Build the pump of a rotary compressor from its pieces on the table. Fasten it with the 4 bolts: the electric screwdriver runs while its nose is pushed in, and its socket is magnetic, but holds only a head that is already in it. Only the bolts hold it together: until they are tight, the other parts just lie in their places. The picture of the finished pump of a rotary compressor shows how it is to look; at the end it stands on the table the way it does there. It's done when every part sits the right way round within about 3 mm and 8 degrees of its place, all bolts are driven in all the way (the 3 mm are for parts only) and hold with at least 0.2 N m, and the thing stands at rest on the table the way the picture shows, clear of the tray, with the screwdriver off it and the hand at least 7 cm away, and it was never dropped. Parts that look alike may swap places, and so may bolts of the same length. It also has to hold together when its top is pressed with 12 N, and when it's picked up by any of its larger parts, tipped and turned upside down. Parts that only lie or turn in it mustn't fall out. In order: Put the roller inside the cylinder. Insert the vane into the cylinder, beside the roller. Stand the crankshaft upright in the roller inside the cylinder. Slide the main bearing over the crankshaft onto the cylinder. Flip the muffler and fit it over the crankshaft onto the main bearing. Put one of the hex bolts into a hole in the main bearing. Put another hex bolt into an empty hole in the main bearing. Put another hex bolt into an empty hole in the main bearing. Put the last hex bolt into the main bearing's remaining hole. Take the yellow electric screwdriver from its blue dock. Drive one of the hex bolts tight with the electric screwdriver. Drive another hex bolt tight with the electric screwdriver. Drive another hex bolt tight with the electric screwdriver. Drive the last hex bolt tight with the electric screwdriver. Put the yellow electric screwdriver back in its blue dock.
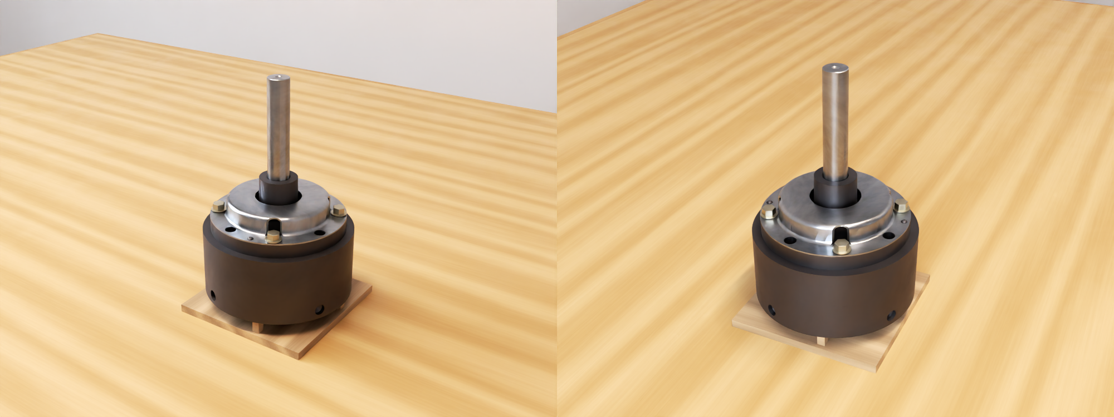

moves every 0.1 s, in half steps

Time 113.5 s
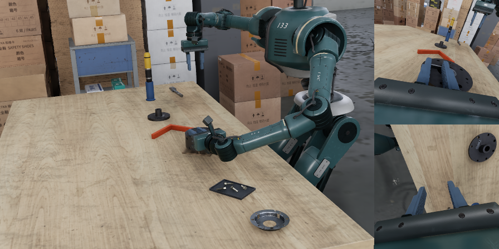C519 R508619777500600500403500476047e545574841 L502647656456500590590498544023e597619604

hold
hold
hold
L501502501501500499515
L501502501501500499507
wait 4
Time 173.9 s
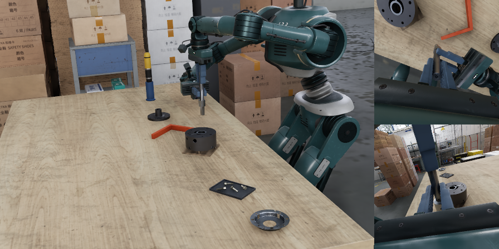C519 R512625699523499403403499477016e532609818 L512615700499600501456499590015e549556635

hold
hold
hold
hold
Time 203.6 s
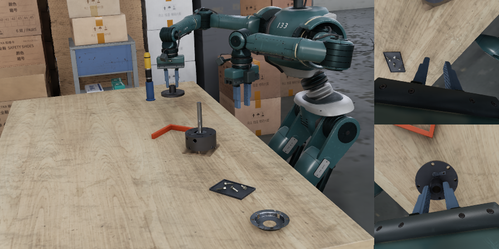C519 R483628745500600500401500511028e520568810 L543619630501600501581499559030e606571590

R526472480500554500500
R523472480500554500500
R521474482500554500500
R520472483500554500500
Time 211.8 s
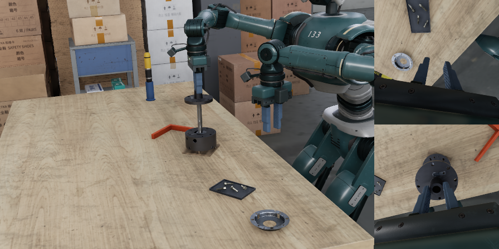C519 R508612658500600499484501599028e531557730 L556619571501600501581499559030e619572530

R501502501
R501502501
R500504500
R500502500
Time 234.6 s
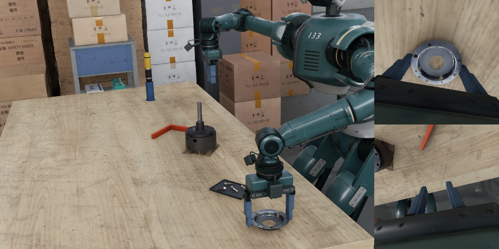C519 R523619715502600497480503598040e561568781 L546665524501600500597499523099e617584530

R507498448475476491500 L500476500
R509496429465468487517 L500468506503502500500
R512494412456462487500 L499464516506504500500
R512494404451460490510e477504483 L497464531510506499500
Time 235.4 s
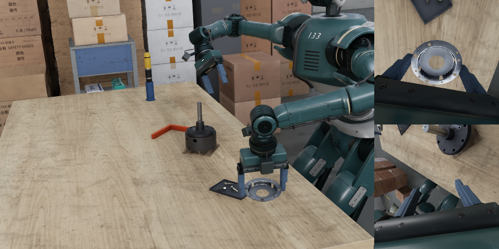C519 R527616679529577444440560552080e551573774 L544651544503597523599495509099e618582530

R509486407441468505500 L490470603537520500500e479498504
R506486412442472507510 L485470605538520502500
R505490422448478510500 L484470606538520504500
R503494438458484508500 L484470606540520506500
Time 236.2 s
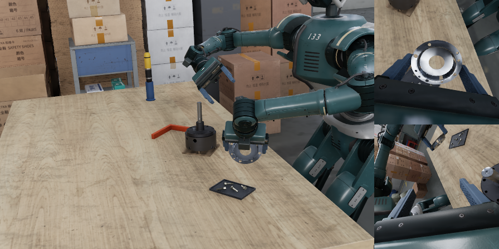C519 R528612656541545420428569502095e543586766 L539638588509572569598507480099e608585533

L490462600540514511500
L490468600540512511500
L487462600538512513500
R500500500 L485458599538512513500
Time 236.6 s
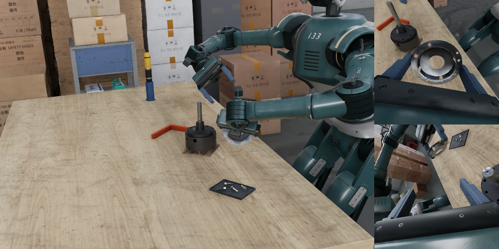C519 R529613656540545420428569502095e543585766 L536630610512550586594522474099e601589535

L485458602540510514500
L485460602538508516500
L487462600538506516500
L488464593537504514500e466538531
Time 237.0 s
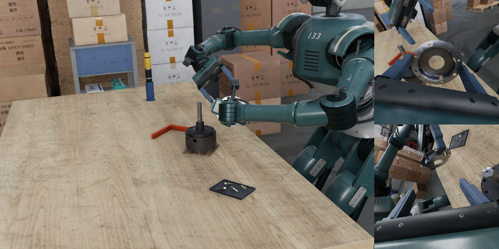C519 R529613656540545420428569502095e543585766 L533621632513526596589539477099e593598541

L491468582534504514500
L493474564525502511500
L494484545518500507500
L496492527511500503500
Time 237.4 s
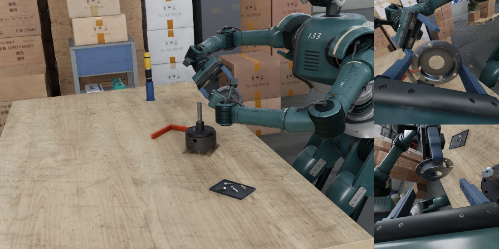C519 R529613656540545420428569502095e543585766 L532616644513510599586549484099e588605547

L499498510504500501500
hold
hold
hold
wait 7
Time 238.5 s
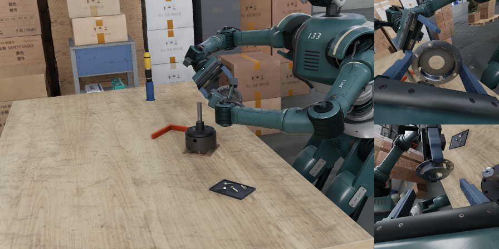C519 R529613656540545420428569502095e543585766 L532616645513509599585549484099e588606548

R501500496
R503502492500500500497
R506506486500500500507
R507508479500500500497
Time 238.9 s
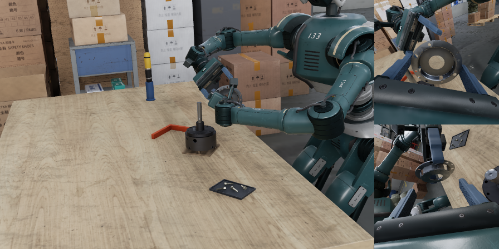C519 R529613654540545420428569502092e543585765 L532616645513509599585549484099e588606548

R509510472
R513514468500500500496
R514516469
R513514473
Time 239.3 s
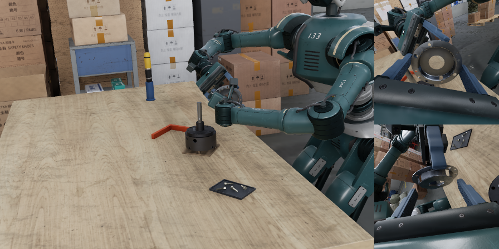C519 R532616647540545420428569502085e540587761 L532616645513509599585549484099e588606548

R510512479
R504508484
R501504493
hold
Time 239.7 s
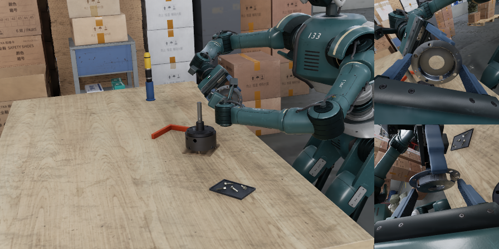C519 R533618645540545420428569502085e539587758 L532616645513509599585549484099e588606548

R500500500
R500500500500500500475
hold
hold
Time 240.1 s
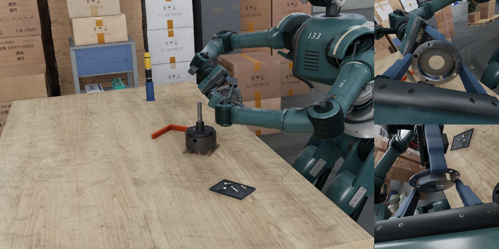C519 R533618645540545420428569502077e539587758 L532616645513509599585549484099e588606548

hold
hold
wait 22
L499500501500500500514
hold
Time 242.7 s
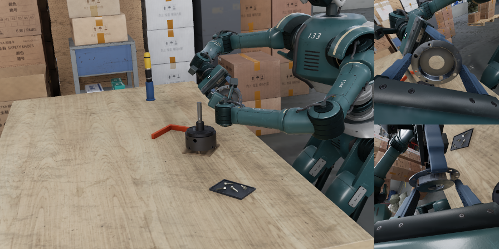C519 R533618645540545420428569502076e539587758 L532616645513509599586549484105e588606548

L500500500
hold
hold
R500500503 L501500496
R500500506 L500498489
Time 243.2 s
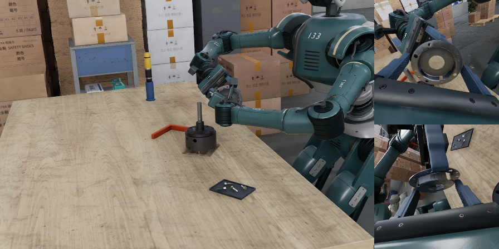C519 R533618645540545420428569502076e539587759 L532616645513509599586549484110e588606548

R500500511 L499498479
R500498517 L499498470
R498494521504502496500 L502496462493502501500
R497488523510506487500 L506494452483500503500
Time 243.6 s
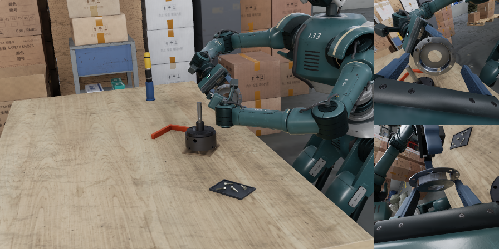C519 R533617648540545420429570504076e540587761 L532615638513511599585549483110e590604545

R491476520517510477500 L516492439470500504500e526444463
R483464517527514468500e494458497 L527492428458500505500
R476450515536520459500 L534492415445500507500
R473444515540524455500 L540496404436500507500
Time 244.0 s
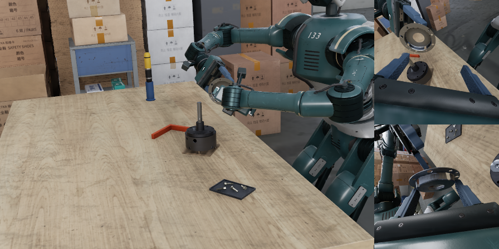C519 R530610652543550425448582525076e540579761 L537614623512540591583546469110e598590537

R469450514541526454500 L541504397434500507500
R462458515543528455500 L540508396434502507500
R453470515545528455500 L540512396434502507500
R443482517545530455500 L541514394432500508500
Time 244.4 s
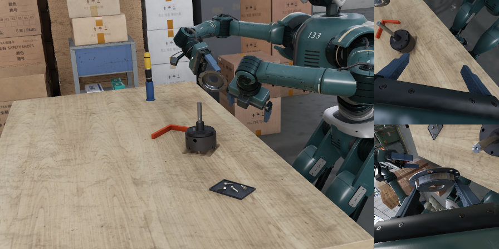C519 R521601656547558433484580558076e537569755 L546616601508579561581530450110e608579532

R441494520545532458500 L539514394432500508500
R441502522545532461500 L534512398434502507500
R443514522545534461500e485476453 L530510408441502505500
R448526521547534462500 L526510421449500505500
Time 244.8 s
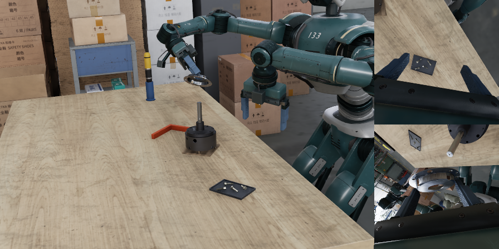C519 R509601660551564443523554581076e533564746 L553618580503598519580509441110e616575530

R452538520547534465500 L520508444463500503500
R459548518545534466500 L513504468477500503500e510492499
R466552517543532472500 L506502486489500500500
R474546514537528478500
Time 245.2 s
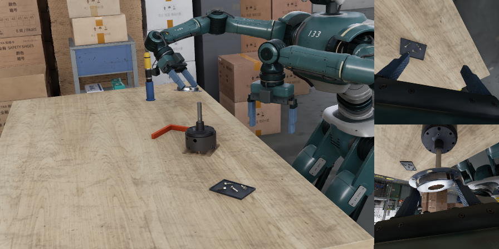C519 R500610664554569452553516583076e530563735 L556619571501600500580499441110e619573530

R483536511527520485500
R489520506516512490500
R496508501507504496500
hold
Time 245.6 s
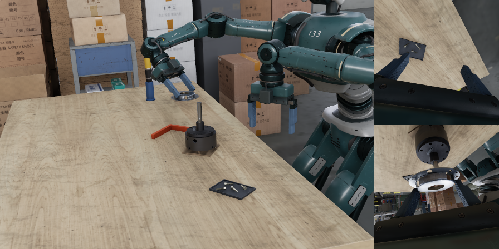C519 R497615666556570456562500578076e529565731 L556619571501600499580499441110e619574530

R499500501500500500500
hold
R500500500
hold
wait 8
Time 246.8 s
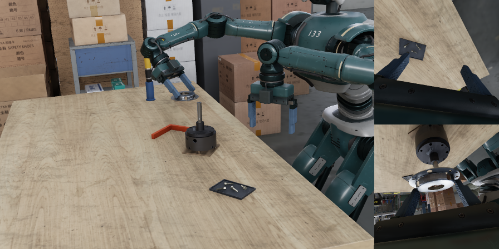C519 R497616666556571456562500578076e529565731 L556619571501600499580499441110e619574530

R507500496
R516500490
R528500480
R537500472
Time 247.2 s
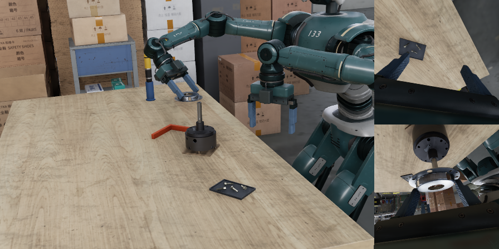C519 R502616663556571456562500578076e529564732 L556619571501600499580499441110e619574530

R541504468
R540512469
R530528476
R518544487
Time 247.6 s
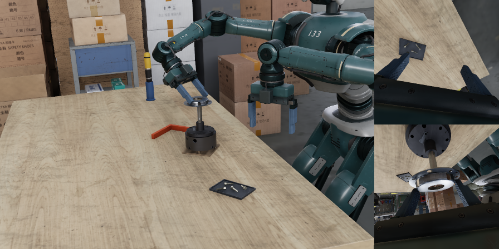C519 R509620657556571456562500579076e529564734 L556619571501600500580499441110e619574530

R510558493
R504564496
R499562499
R497554500
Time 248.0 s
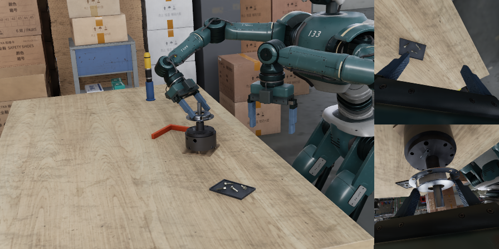C519 R510633656556570456562500579076e528571732 L556619571501600499580499441110e619574530

R499538501
R499524501
hold
R500504500
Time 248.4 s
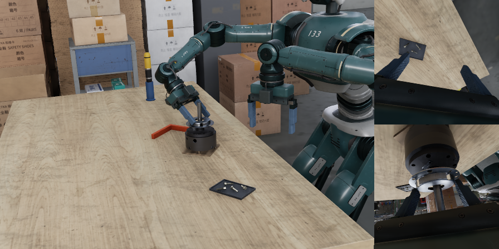C519 R509638657556571456562500578076e528574731 L556619571501600499580499441110e619574530

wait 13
R501502501
R500504503
R500506503
R499506501500500497500
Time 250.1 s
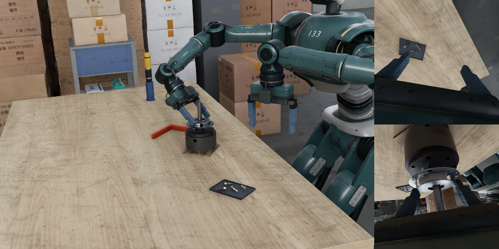C519 R509638657556571456562500578076e528574732 L556619571501600499580499441110e619574530

R500508500
R500510500
R500510500
R500510500
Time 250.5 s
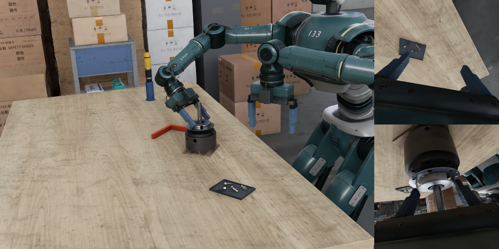C519 R509641657556570456562499578076e528576731 L556619571501600499580499441110e619574530

R500510500
R500510500
R501512499
R501510499
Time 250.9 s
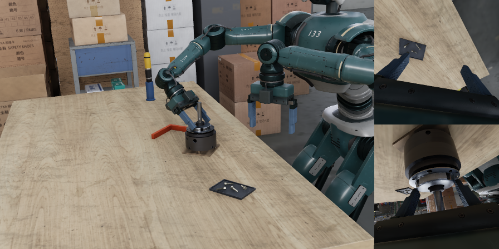C519 R509643657557570456562499579076e528577730 L556619571501600499580499441110e619574530

R500506500
R500504500
hold
R500506500
R500508500
R500500500
